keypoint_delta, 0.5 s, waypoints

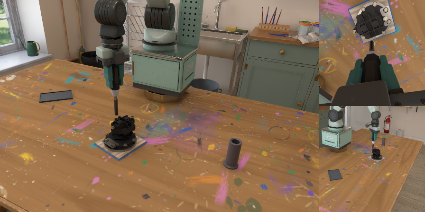R -140 329 782, 0 100 0, -78 0 -63, 30. Camera 545, 2 47 88, 100 -3 0

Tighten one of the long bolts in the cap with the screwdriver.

R553495497476500484525500518
